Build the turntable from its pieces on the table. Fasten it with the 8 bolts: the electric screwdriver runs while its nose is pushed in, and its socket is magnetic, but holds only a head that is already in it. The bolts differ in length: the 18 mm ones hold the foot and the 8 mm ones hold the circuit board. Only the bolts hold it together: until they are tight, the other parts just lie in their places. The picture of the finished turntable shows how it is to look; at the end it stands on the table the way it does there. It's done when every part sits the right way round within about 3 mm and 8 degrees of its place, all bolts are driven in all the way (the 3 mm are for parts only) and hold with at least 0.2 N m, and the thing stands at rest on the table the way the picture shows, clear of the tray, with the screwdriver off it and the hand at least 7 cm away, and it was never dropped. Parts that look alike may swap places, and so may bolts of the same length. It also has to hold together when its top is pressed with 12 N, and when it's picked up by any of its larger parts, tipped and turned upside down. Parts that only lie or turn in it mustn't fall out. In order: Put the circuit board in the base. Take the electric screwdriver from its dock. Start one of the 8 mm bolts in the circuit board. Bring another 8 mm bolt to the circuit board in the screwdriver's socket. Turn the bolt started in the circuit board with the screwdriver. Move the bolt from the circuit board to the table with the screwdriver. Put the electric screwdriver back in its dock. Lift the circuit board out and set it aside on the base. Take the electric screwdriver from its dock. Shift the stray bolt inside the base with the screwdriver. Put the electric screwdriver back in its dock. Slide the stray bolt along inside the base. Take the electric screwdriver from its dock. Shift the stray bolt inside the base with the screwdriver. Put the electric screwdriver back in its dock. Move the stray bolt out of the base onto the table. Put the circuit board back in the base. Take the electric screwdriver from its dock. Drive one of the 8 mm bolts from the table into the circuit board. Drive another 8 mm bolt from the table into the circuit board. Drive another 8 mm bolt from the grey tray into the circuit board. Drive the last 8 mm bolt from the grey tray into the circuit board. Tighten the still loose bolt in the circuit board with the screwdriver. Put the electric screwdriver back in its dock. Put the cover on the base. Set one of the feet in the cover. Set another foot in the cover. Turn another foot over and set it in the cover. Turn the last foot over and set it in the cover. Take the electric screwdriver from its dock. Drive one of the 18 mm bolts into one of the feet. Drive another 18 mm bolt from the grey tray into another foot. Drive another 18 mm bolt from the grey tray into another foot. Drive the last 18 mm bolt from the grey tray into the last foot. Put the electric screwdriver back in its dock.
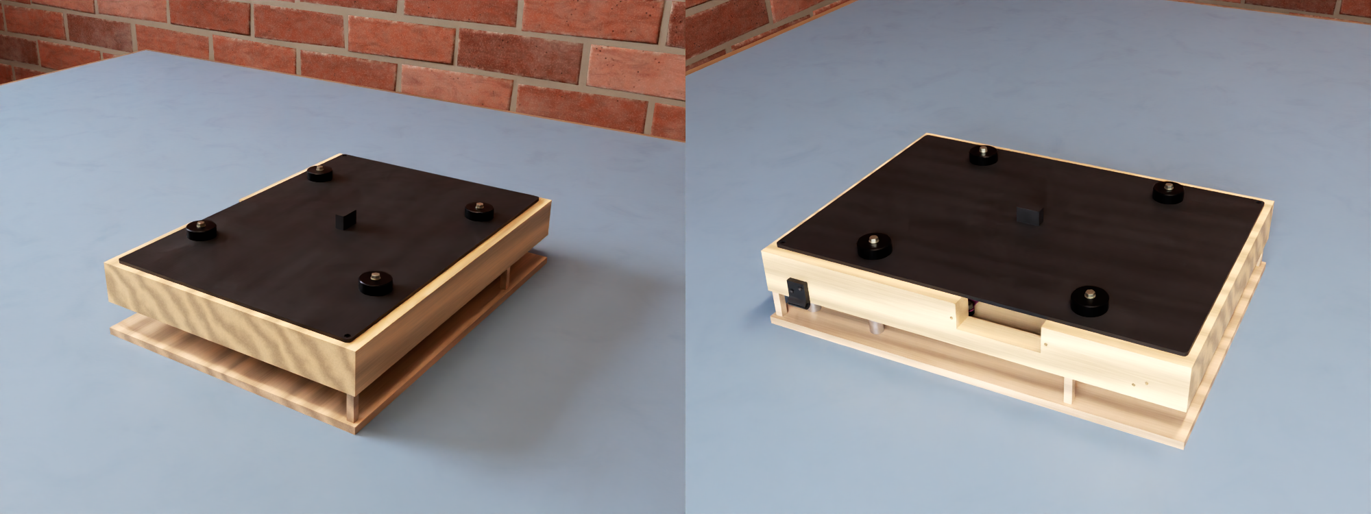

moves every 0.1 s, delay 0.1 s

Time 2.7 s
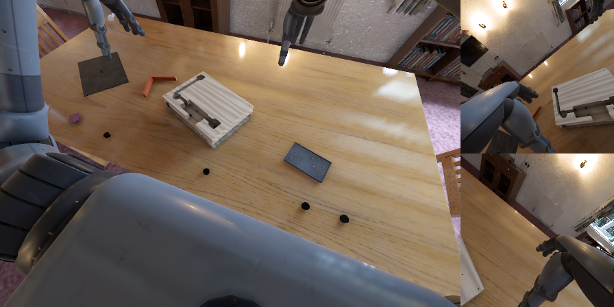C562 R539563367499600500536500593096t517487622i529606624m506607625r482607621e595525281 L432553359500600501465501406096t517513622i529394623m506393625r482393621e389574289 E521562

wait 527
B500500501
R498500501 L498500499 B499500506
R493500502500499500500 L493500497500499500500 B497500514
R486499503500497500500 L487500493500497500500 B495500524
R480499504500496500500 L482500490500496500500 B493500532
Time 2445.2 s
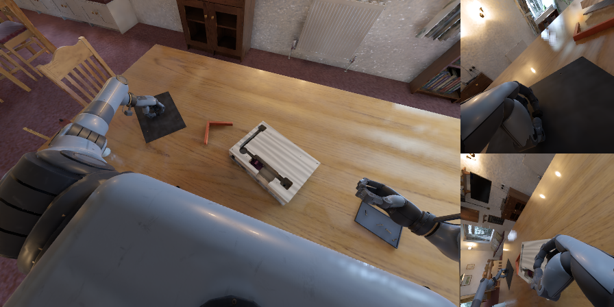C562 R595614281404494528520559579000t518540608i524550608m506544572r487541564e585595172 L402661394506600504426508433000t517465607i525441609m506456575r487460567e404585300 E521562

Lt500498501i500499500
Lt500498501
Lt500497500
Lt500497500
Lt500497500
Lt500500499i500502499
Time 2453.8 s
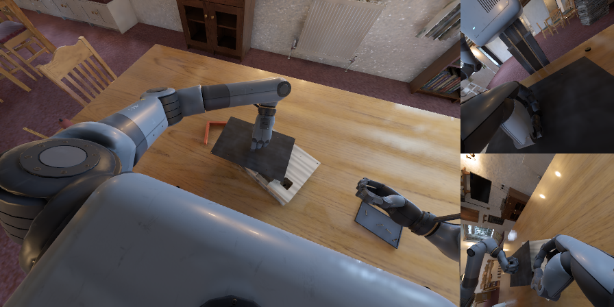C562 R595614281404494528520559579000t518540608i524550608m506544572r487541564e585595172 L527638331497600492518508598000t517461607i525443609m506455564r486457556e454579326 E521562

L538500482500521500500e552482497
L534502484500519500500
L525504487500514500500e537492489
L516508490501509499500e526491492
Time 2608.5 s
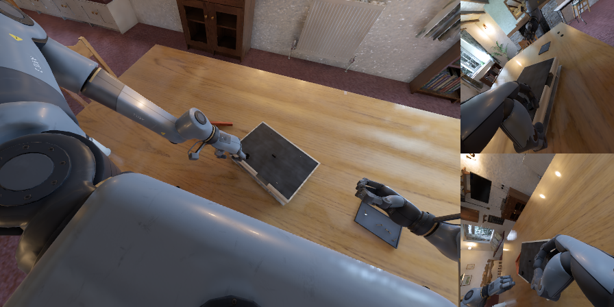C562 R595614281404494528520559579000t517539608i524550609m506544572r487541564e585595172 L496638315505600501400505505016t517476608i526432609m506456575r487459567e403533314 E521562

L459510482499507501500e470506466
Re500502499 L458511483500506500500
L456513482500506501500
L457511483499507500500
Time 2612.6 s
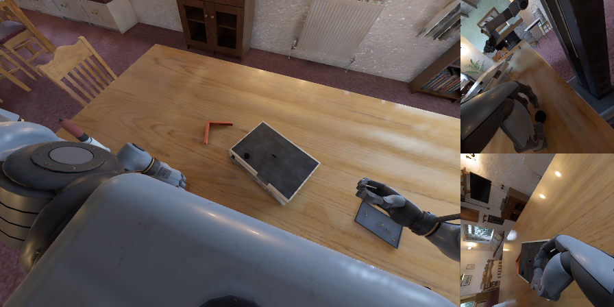C562 R595613281404494528520559579000t517539608i524550609m506544572r487541564e585595172 L445660293504600499405504532016t517476608i526432609m506456575r487459567e386536292 E521562

L501506500
hold
L501504500
hold
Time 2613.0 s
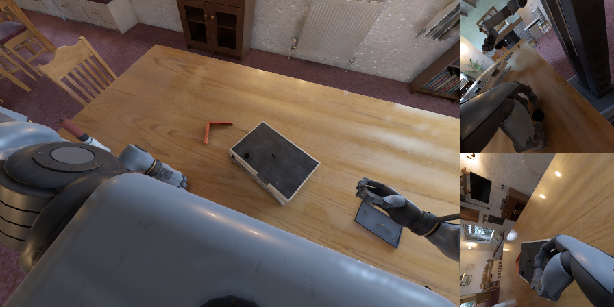C562 R595614281404494528520558579000t517539608i524550609m506544572r487541564e585595173 L445662293504600499405504532016t517476607i526432609m506456575r487459567e386536292 E521562

hold
Li500499500
Lt500500502
Li500499501
L501502500
L501500500
L501499500t500496501i500504500
Lt500495500i500505500
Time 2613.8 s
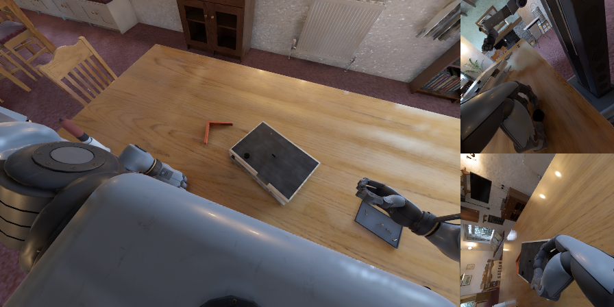C562 R595613281404494528520559579000t517539608i524550609m506544572r487541564e585595172 L445661293504600499405504532016t518476608i526431609m506456575r487459567e386536292 E521562

Li500505500
Li500503500
L500498500t500502499i500501499
L500496500t500502499i500501499m500500498r500500499
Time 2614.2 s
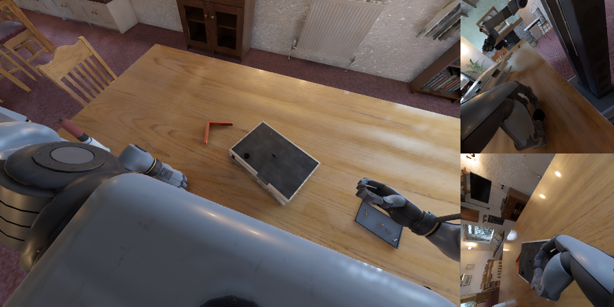C562 R595613281404494528520559579000t517539608i524550609m506544572r487541564e585595172 L445661293504600499405504532010t517472608i526436609m506456575r487459567e386536292 E521562

L500493499t500500499i500502499r500500498
L500486499t500499500m500500497r500500497
L500481500
L500483501
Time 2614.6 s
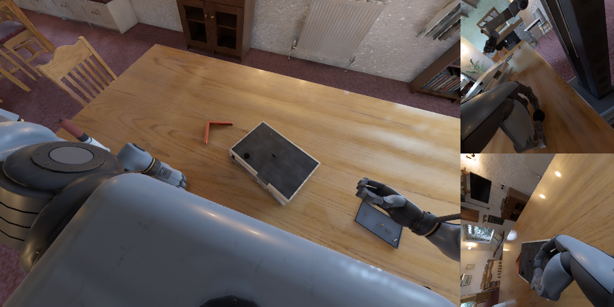C562 R595613281404494528520559579000t517539608i524550609m506544572r487541564e585595172 L445656293504600499405504532011t517474607i525437609m506456572r487459564e385532288 E521562

L500488500t500499500
Li500502500
hold
hold
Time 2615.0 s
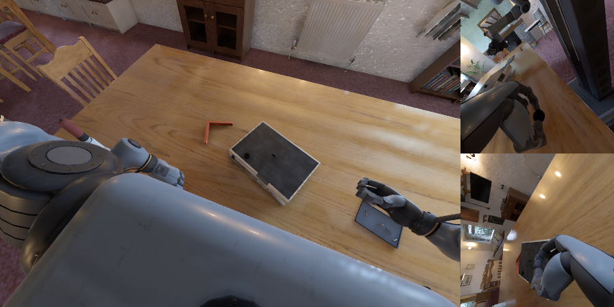C562 R595613281404494528520559579000t517539608i524550609m506544572r487541564e585595172 L445652293504600499405504532010t517473608i525437609m506456571r487459563e385529286 E521562

L500500500
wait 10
Lt500499499
hold
hold
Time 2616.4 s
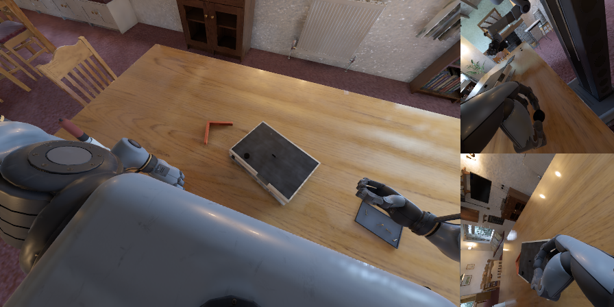C562 R595613281404494528520559579000t517539608i524550609m506544572r487541564e585595172 L445652293504600499405504532010t517473607i525437609m506456571r487459563e385529286 E521562

hold
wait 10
Li500502499
hold
hold
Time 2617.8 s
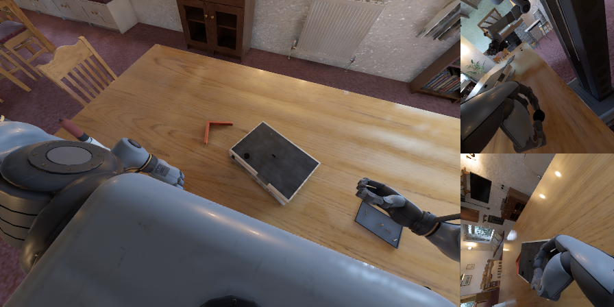C562 R595613281404494528520559579000t517539608i524550609m506544572r487541564e585595172 L445652293504600499405504532010t517473607i525437609m506456571r487459563e385529286 E521562

hold
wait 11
L500498501
L499495502
L497491504
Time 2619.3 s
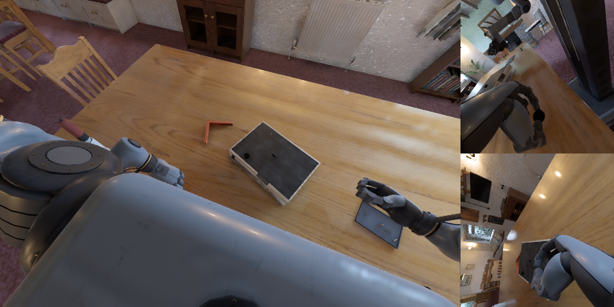C562 R595613281404494528520559579000t517539608i524550609m506544572r487541564e585595172 L445651293504600499405504532010t517473607i525437609m506456571r487459563e385529285 E521562

L496487506
L495482509
L494477512
L496475514t501499500
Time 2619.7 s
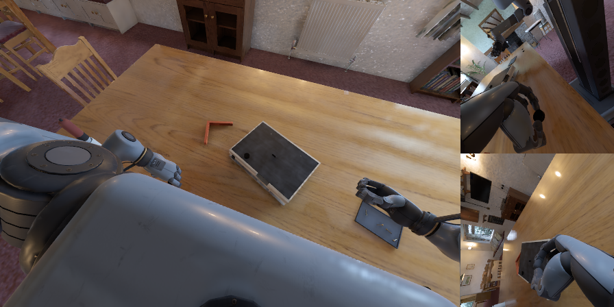C562 R595613281404494528520559579000t517539608i524550609m506544572r487541564e585595172 L443643297504600499405504532010t517473607i525437609m506456571r487459563e385524279 E521562

L500475518501499499500
L506478522503498499500
L513484524505497499500
L520490526507495499500
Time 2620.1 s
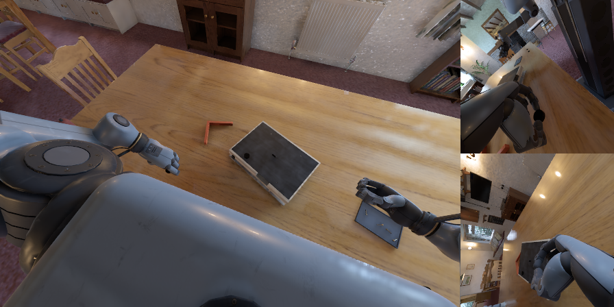C562 R595613281404494528520559579000t517539608i524550609m506544572r487541564e585595172 L446634307505600504405504529010t518473608i525437609m506456571r487459563e385520275 E521562

L527495528508494498500
L532498529508493497500
L535500529508492497500t500499500i500502500
L535502528508491497500
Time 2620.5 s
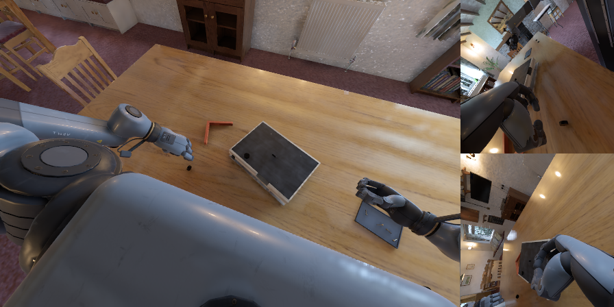C562 R595613281404494528520559579000t517539608i524550609m506544572r487541564e585595172 L459633320507598516402504520008t518472607i525439608m506456571r487459563e385524282 E521562

L498500499500500500500t500499500i500501500
Lt500498500i500501500
hold
Li500501500
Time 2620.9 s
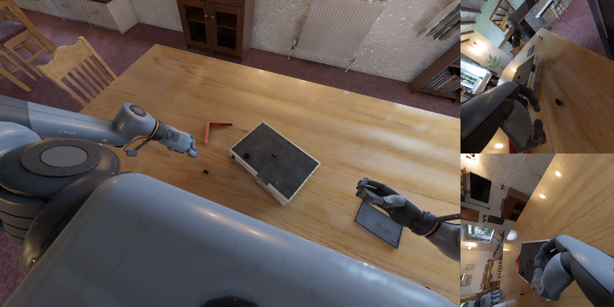C562 R595613281404494528520558579000t517539608i524550609m506544572r487541564e585595173 L459632320508598516402504519006t518471608i525440609m506456571r487459563e385524282 E521562

Li500501500
Lt500499500i500501500
Li500501500
Lt500498500i500501500
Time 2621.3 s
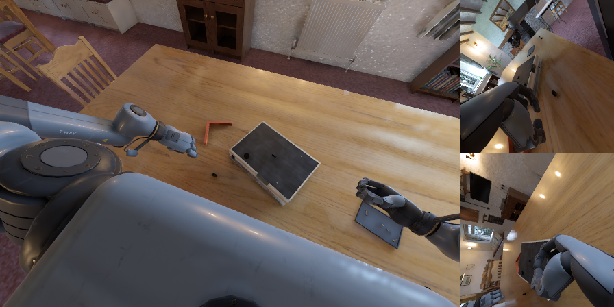C562 R595614281404494528520559579000t517539608i524550609m506544572r487541564e585595172 L459633319507598516402504520005t518470608i525441609m506456571r487459563e385524282 E521562

Li500501500
Li500501500
Li500501500
Lt500499500i500501500
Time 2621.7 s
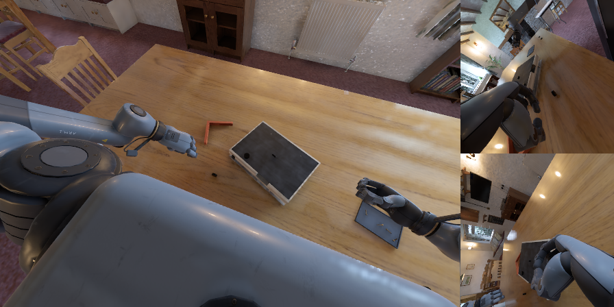C562 R595613281404494528520559579000t517539608i524550609m506544572r487541564e585595172 L459633320507598516402504520002t518468608i525443608m506456571r487459563e385524282 E521562

Li500501500
Li500501500
Lt500499500i500501500
Li500501500
Lt500498499
Li500501500
Li500501500
Lt499499500i500501500
Li500501500
hold
Lt500499500i500501500
hold
Li500501500
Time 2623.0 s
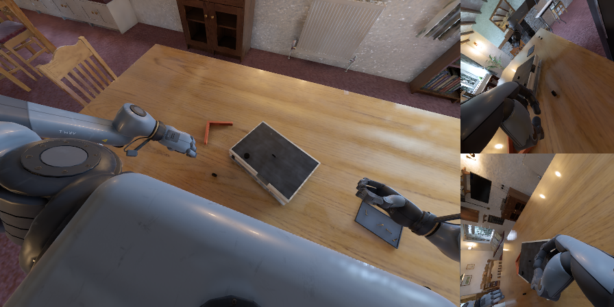C562 R595613281404494528520559579000t517539608i524550609m506544572r487541564e585595172 L459633320507598516402504520000t517464607i524447608m506456571r487459563e385524282 E521562

Lt500499500
Li500501500
Lt500499500
Lt500499500
Li500501500
Lt500499500
hold
Lt500499500i500501500
hold
Lt500499500
hold
hold
Lt500499500i500501500
hold
hold
Li500501499
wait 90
Li500501500
Lt500502500i500497500
Lt500508502i501489501m500500502r500500502
Lt500513500i501484501m500500503r500500503
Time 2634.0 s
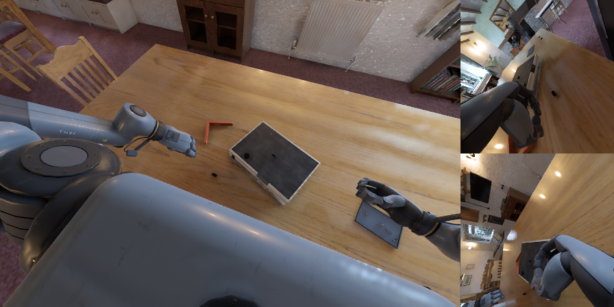C562 R595613281404494528520559579000t517539608i524550609m506544572r487541564e585595172 L459633320507598516402504520000t517463607i524448608m506456571r487459564e385524282 E521562

Lt500512500i501486500
Li501492500m500500502
hold
hold
